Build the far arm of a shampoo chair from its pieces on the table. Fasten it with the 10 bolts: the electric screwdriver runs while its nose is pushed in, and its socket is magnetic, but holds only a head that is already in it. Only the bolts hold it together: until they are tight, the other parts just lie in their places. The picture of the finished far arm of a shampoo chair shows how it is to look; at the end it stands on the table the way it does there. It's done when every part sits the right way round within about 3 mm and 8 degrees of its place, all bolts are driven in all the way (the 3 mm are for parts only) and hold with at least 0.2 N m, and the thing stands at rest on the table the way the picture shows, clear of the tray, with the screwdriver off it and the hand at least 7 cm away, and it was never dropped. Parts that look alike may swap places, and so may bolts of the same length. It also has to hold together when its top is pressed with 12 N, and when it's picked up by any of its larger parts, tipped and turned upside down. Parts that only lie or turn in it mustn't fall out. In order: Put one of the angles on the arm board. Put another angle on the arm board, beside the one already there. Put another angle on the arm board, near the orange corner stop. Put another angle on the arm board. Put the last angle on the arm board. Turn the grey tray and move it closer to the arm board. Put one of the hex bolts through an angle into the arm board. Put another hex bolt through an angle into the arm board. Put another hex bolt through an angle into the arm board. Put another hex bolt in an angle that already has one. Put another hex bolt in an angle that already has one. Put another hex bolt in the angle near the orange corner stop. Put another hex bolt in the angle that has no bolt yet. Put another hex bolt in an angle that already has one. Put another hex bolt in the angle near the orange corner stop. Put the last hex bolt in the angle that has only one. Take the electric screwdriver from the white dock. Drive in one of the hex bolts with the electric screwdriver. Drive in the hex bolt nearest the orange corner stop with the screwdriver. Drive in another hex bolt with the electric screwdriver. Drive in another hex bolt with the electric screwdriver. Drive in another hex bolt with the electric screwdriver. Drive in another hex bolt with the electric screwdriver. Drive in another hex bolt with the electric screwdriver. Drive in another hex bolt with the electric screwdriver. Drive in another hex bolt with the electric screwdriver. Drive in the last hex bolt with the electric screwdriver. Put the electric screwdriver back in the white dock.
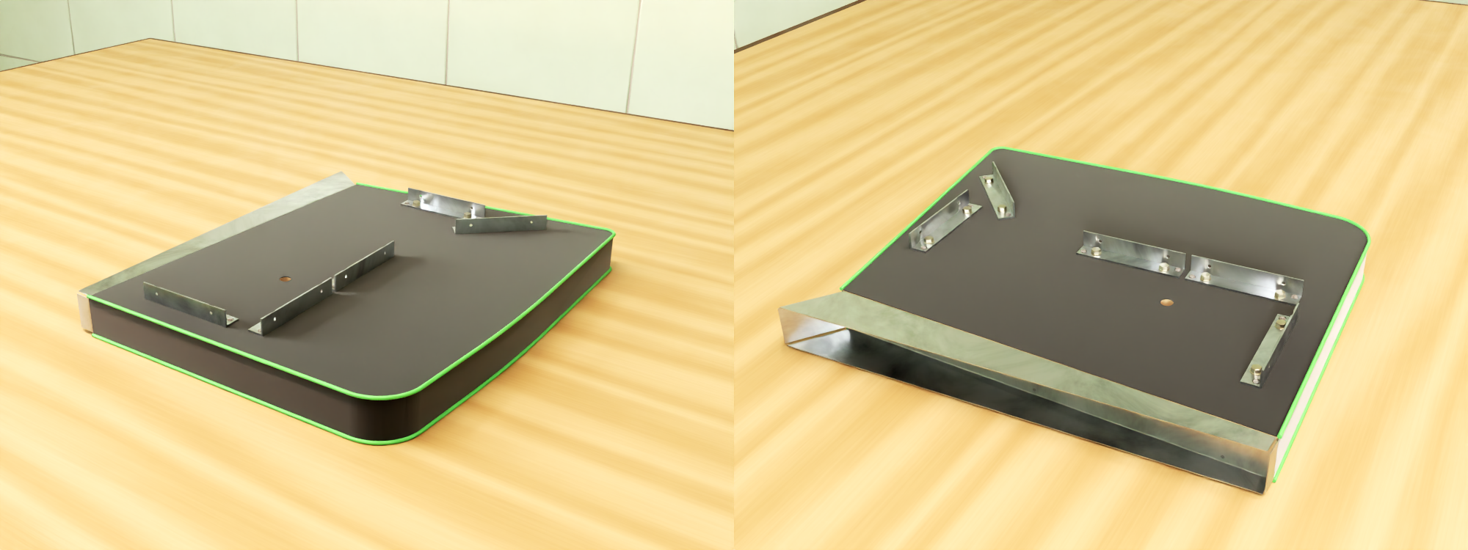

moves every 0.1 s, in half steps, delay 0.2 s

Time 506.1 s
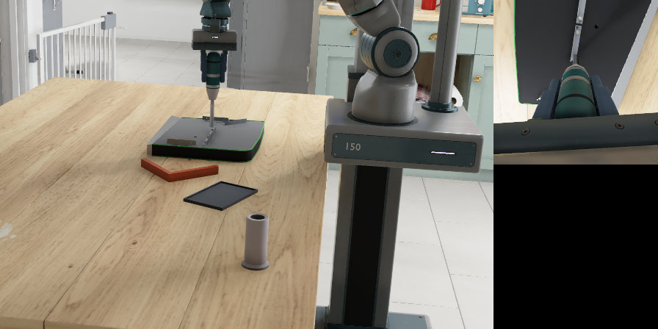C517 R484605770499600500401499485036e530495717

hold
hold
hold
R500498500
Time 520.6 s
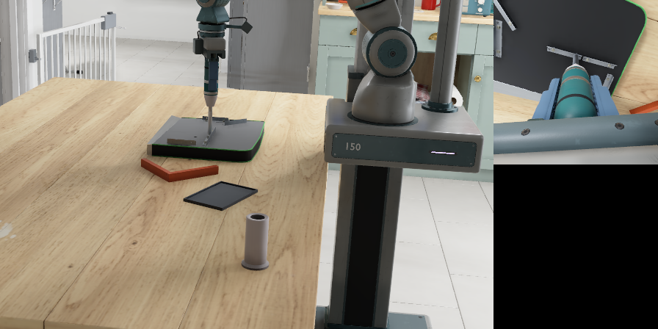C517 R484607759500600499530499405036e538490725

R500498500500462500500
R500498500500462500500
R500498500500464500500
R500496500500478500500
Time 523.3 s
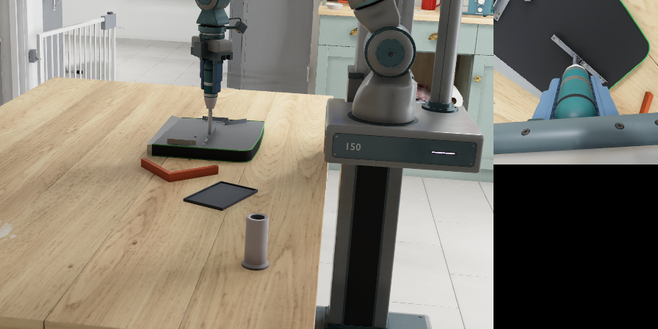C517 R484609759500600498567498426036e539490729

R500508500
hold
hold
hold
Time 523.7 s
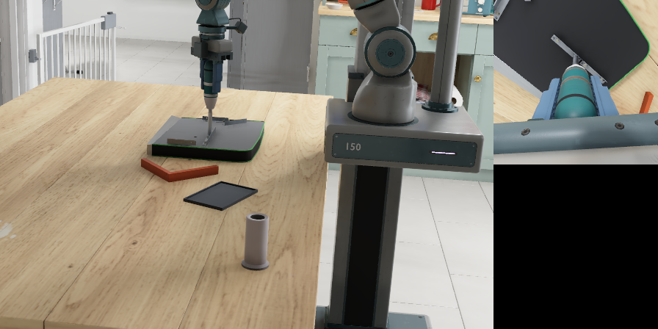C517 R484609759500600498567498426036e539490729

hold
hold
hold
hold
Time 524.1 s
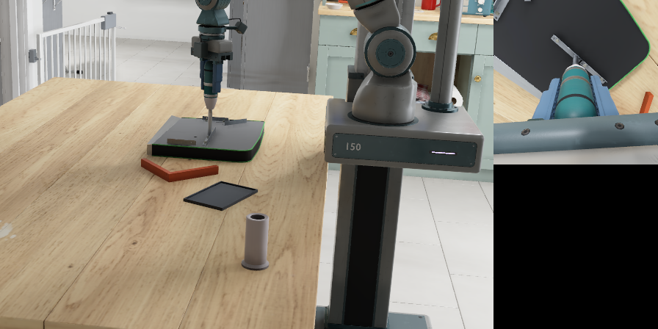C517 R484609759500600498567498426036e538490729

hold
hold
hold
hold
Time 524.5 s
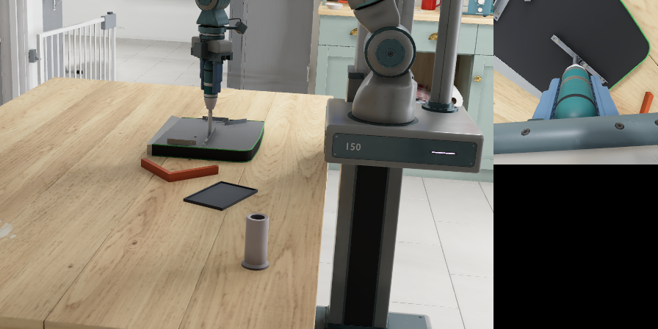C517 R484609759500600498567498426036e538490729

hold
hold
hold
hold
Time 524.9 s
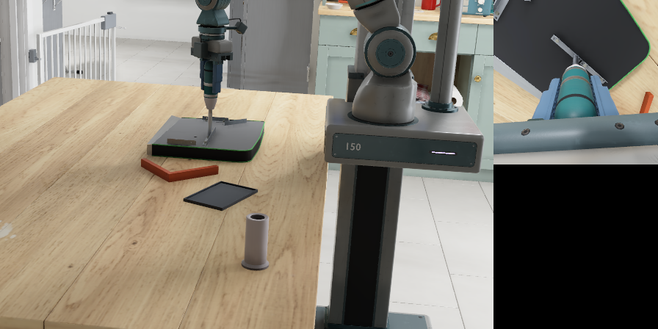C517 R484609759500600498567498426036e538490729

Re492504490
hold
hold
hold
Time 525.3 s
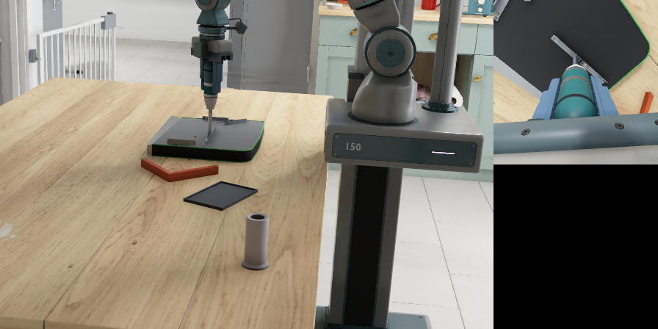C517 R484609759500600498567498425036e538490728

hold
hold
hold
hold
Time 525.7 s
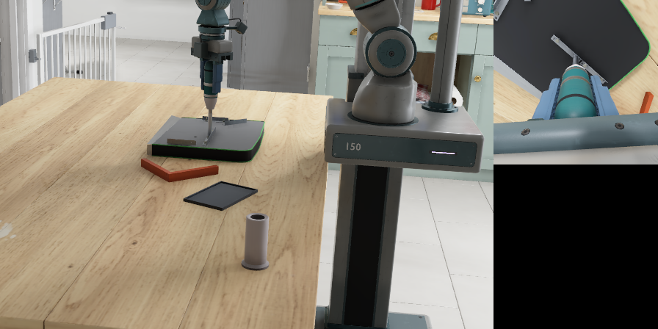C517 R484609759500600498567498425036e538490727

hold
hold
hold
hold
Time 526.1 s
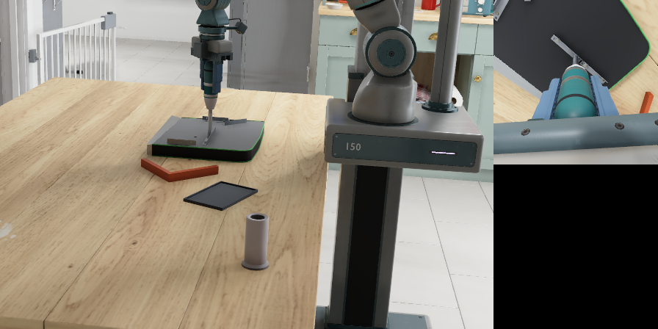C517 R484609759500600498567498425036e538490727

hold
hold
hold
hold
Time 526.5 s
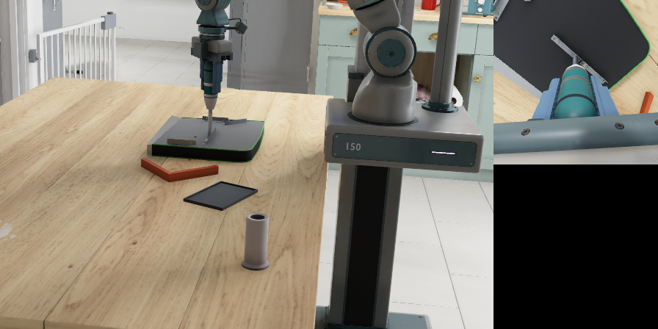C517 R484609759500600498567498425036e538490727

hold
hold
hold
hold
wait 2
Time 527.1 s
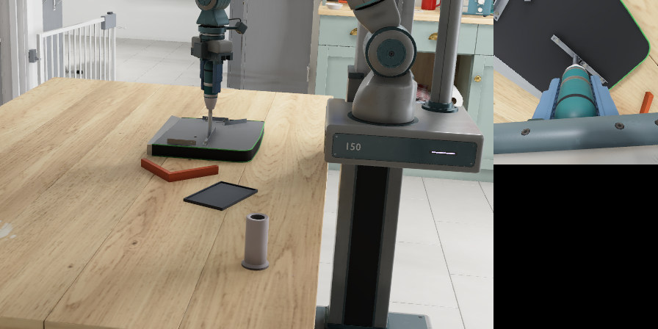C517 R484609759500600498567498425036e538490727

hold
hold
hold
hold
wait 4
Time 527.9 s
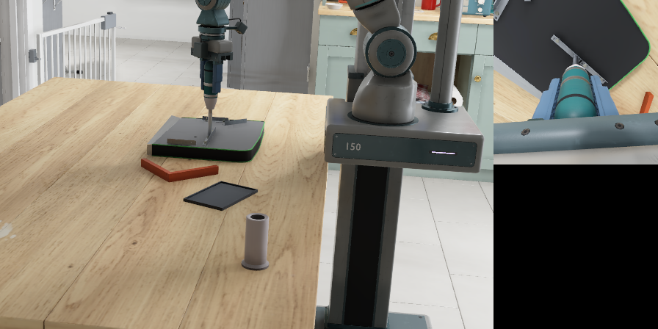C517 R484609759500600498567498425036e538490727

hold
hold
hold
hold
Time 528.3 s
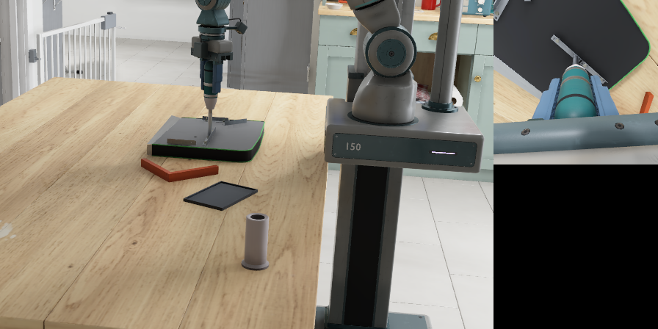C517 R484609759500600498567498425036e538490727

hold
R500500500
R500492500
R500484500
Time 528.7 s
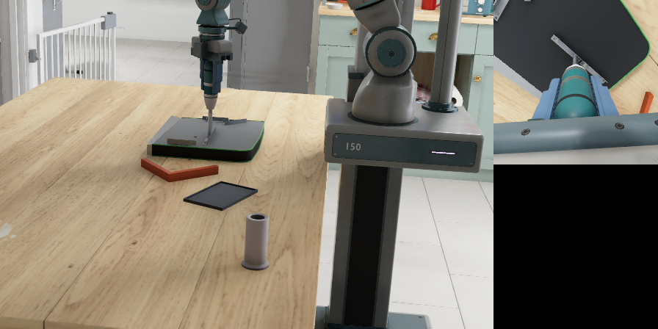C517 R484609759500600498567498425036e538490727

R500476498
R499468494
R497472485
R492484470
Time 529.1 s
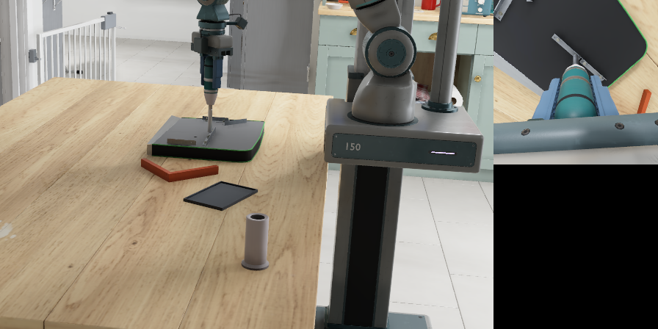C517 R484606759500600498567498425036e540489727

R487498454
R488506459
R494508478
R499506496
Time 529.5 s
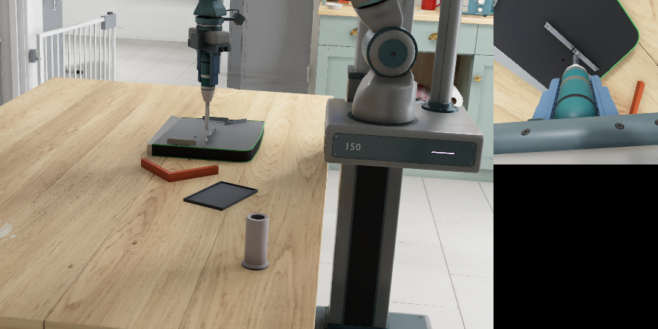C517 R482603752500600498567499425036e542488724

hold
hold
hold
hold
hold
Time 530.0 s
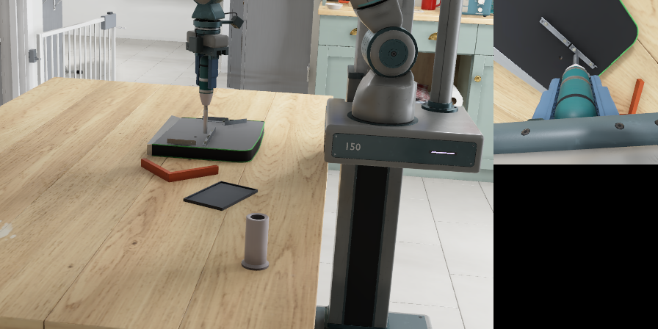C517 R481604750500600498567499425036e541488723

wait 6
R505500503502500500500
R510502510502500502500
R512504513
R508504510
R504506503
R502506500
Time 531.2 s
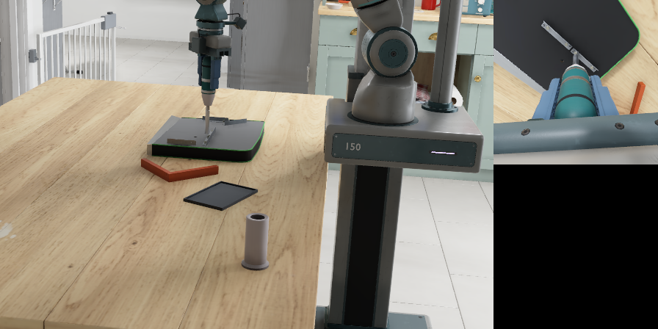C517 R483605752499600499567500425036e542488724

R502504500
R500502500
R500502500
hold
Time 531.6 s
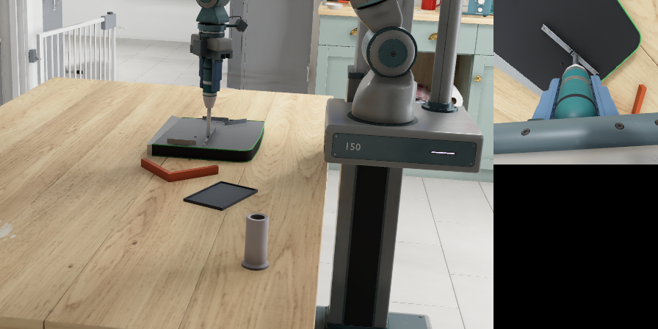C517 R484607753499600499567500425036e541488724

R500500500
hold
hold
hold
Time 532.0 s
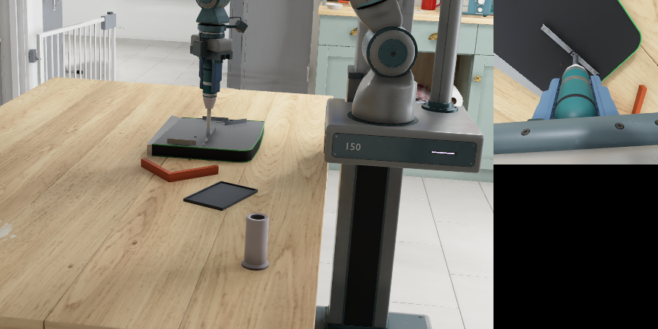C517 R484607753499600499567500425036e541489724

hold
R500500500500504500500
R500500500500518500500
R500500502500530500500
R500500502500536500500
R500500500500538500500
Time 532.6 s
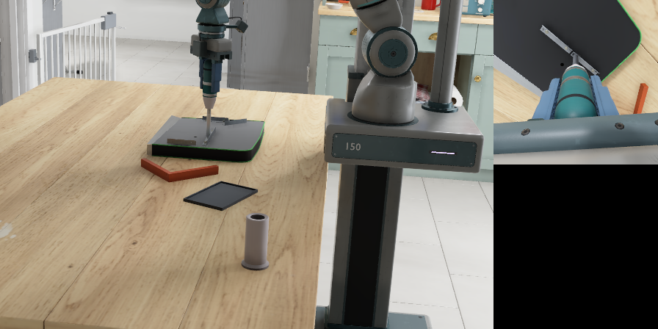C517 R484607753499600499562499422036e540489724

R500500500502540500500
R500500498502538500500
R500500498500538500500
R501500496500538500500
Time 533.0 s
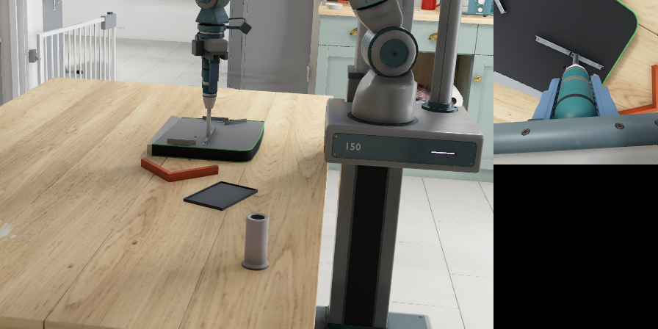C517 R484607752499600499538500408036e540489722

R501500494500538500500
R501500494500538500500
R499500496498538500500
R498500498498538500500
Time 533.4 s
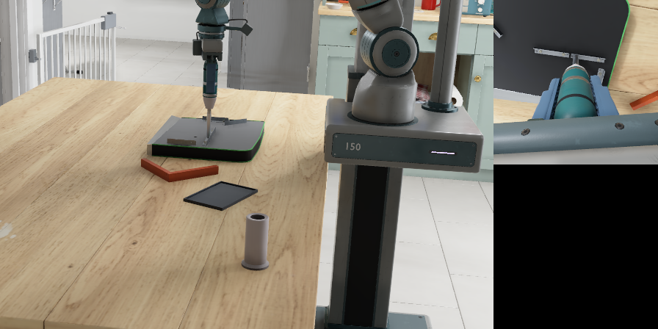C517 R484607752499600501510501401036e539489719

R500500498498536502500
R500500502500538502500
R497500504500538502500
R498500502500538502500
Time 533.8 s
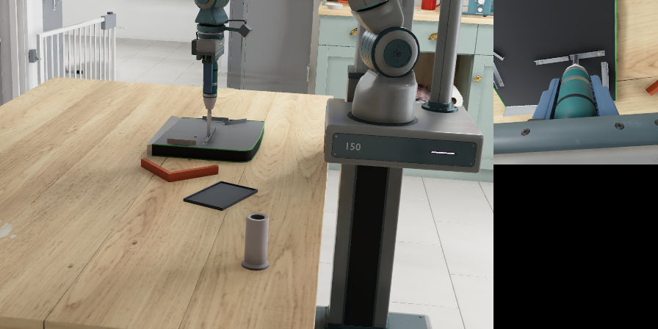C517 R484607751500600500482500402036e538490717

R498500502502538502500
R500500500502534500500
R498500502502520500500
hold
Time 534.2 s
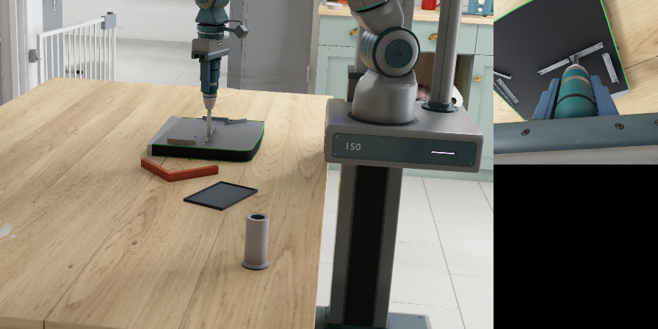C517 R484607751499600500455500411036e537491715

hold
R500500500
hold
hold
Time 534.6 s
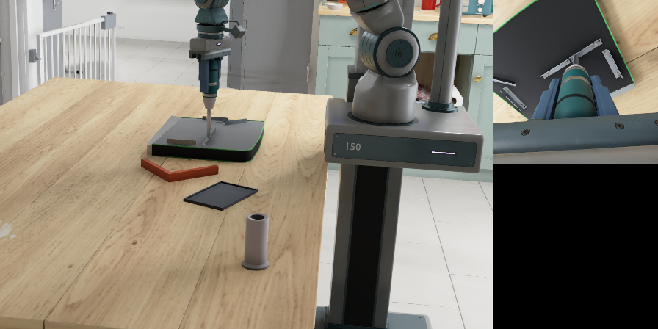C517 R484607751500600500447500415036e537491714

hold
hold
hold
hold
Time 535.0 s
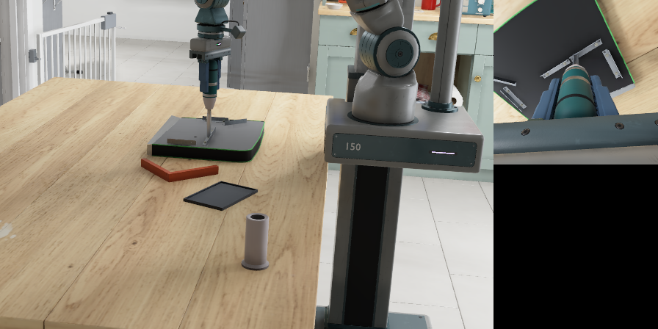C517 R484607751500600500447500415036e537491714

hold
hold
hold
hold
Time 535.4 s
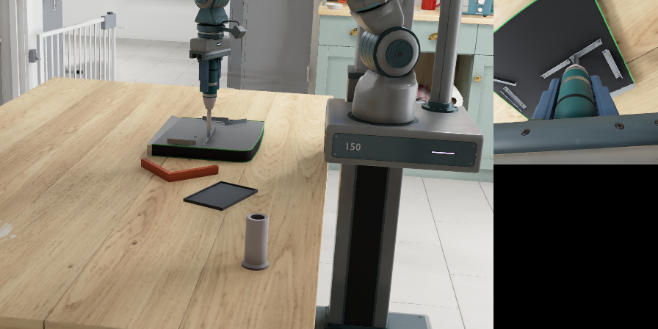C517 R484607751500600500447500415036e537491714

R500498502
R500486502
R500474500
R500472500500492500500
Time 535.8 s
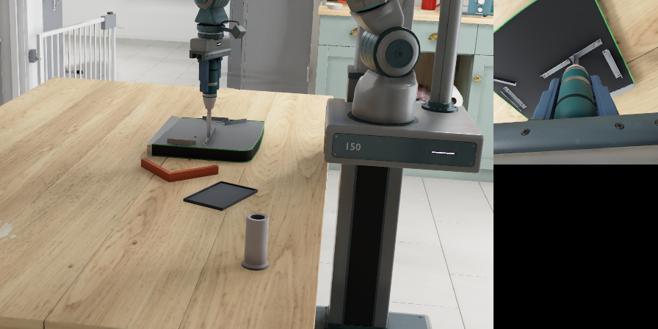C517 R484607751500600500447500415036e537491714

R498480500500484500500
R496486501500474500500
R496490501500466500500
R494492501500464500500
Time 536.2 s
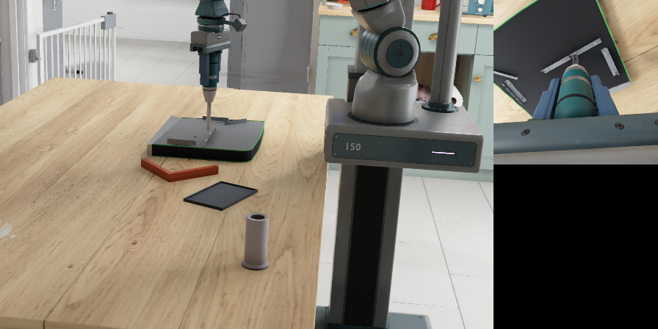C517 R483602751499600501452500412036e540489714

R492496500500462500500
R494502501498462500500
R496506501498464500500
R496506501500474500500
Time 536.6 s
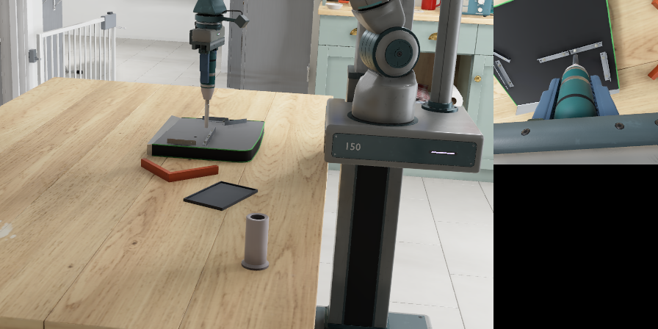C517 R482601751499600500477500403036e540489716

R498504500500486500500
R500502500
hold
hold
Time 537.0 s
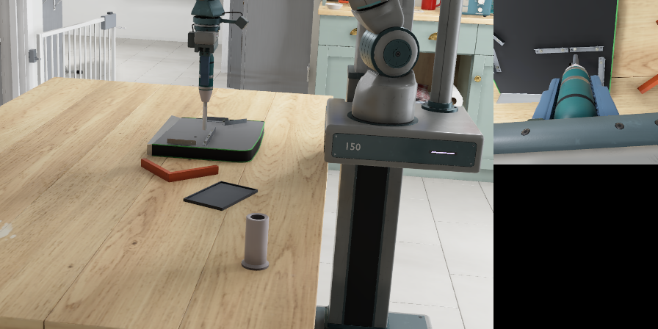C517 R481603751499600500496499400036e539489718

hold
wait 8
R504502499
R511508498
R513512499
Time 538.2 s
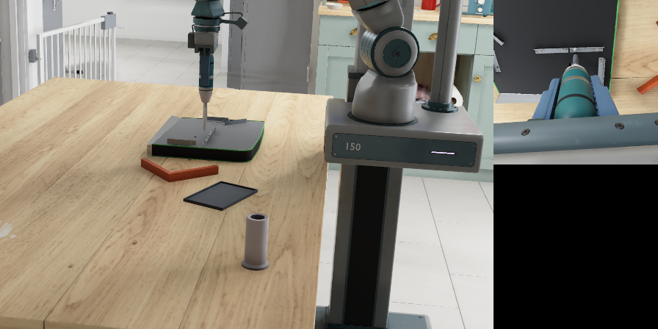C517 R481603752499600499496499400036e539489718

R509510498
R504508499
R502506498
R500504500
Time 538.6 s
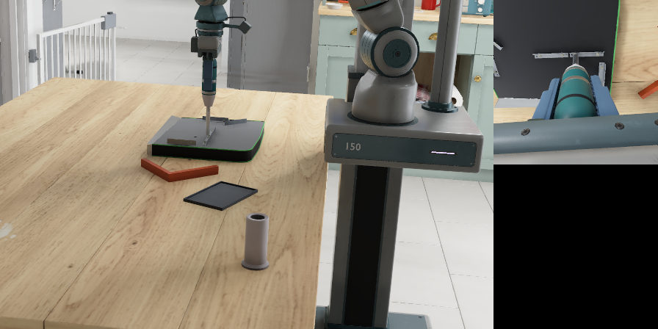C517 R483605751499600499496499400036e539489718

R500502500
hold
R498500500
R496500499
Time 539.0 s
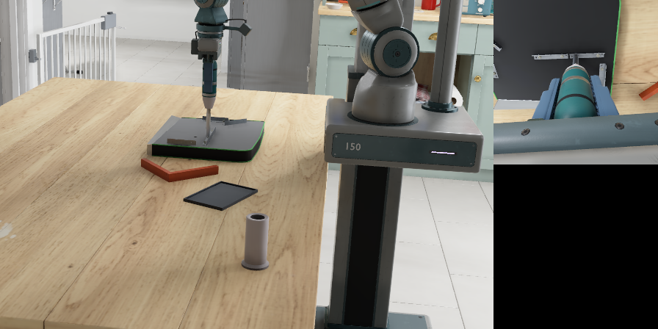C517 R483607751500600499496499400036e538490718

R495500497
hold
hold
R500498500
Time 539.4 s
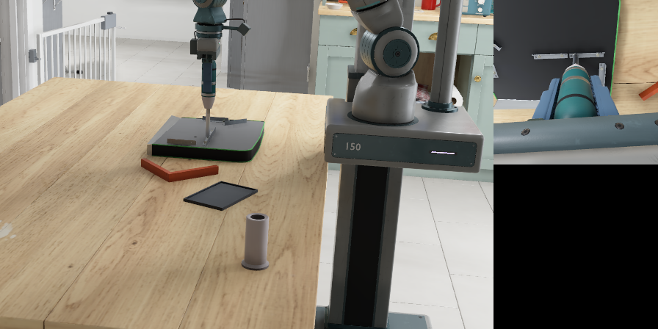C517 R483607751500600500496500400036e538490718

R500494500
R498490502
R498484502
R494484501
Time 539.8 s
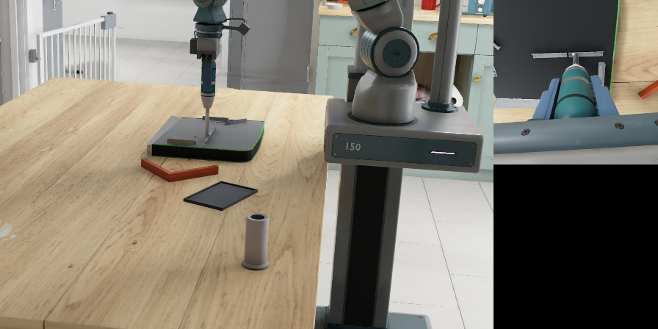C517 R483606751499600499496499400036e538490718

R491484502
R493488503
hold
hold
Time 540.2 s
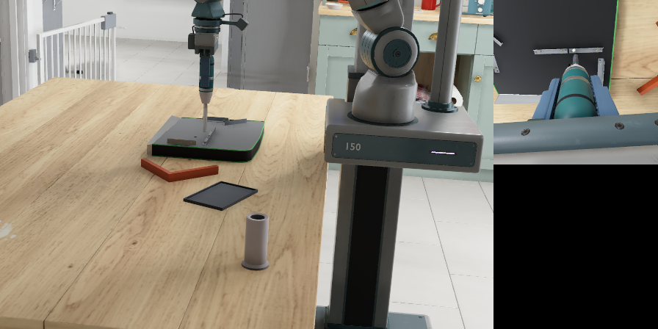C517 R481603751499600499496499400036e539490718

hold
hold
hold
hold
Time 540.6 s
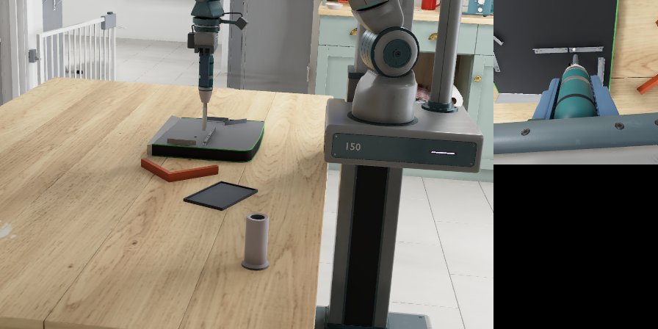C517 R481603751499600499496499400036e539489718

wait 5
R506502501
R512510502
R512512502
R508510502
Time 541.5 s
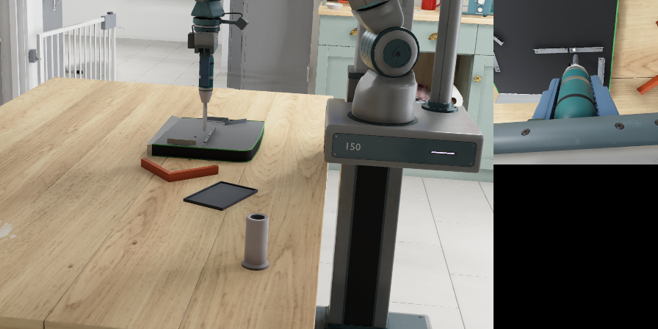C517 R482603751499600499496499400036e539489718

R504508501
R502506498
hold
R500500500
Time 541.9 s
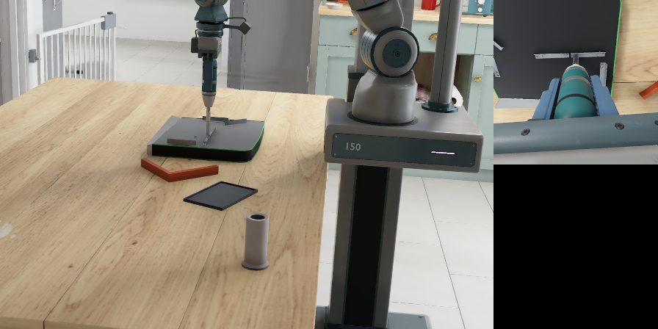C517 R483606752499600499496499400036e538490718

R500500500
R500500498
R499500496
R499500496
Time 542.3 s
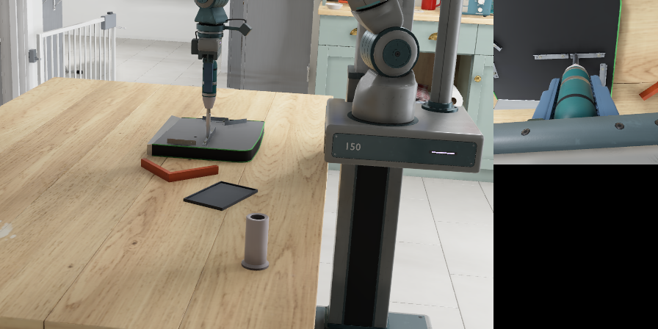C517 R483607752499600499496499400036e538490718

R499498496
R501498494
hold
hold
